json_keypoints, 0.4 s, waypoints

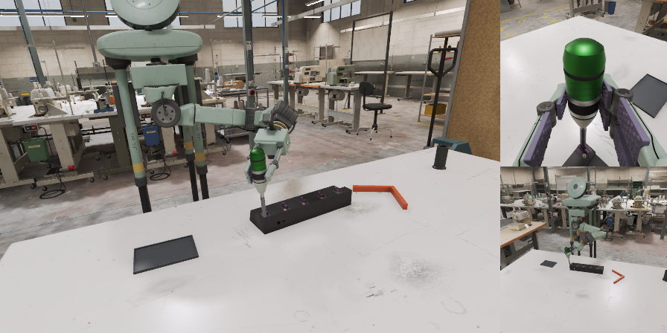R 809 131 179, 65 -64 -41, -71 -70 -2, 37. Base. Camera 1391 -131 429, -87 36 -34, 40 92 -6
{"arm": {"points": [731.1, 208.4, 228.5, 828.7, 150.9, 179.8, 788.3, 111.3, 178.4]}, "base": [0.0, 0.0, 0.000]}

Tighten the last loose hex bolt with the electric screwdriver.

{"arm": {"points": [747.9, 171.8, 245.1, 835.0, 120.2, 177.5, 806.0, 92.6, 173.3]}, "base": [0.2, 0.1, 0.000]}
